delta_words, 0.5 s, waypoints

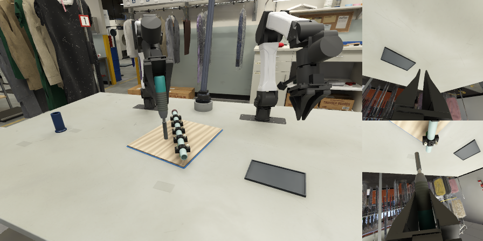R -65 179 552, 22 62 -76, 96 -1 27, 31. L 365 254 563, -2 91 -42, 100 0 -6, 12. Camera 381, -2 41 91, 100 4 0

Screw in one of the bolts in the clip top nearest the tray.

R right 27 down 10 away 5 ccw 2 close 10 L right 0 open 1
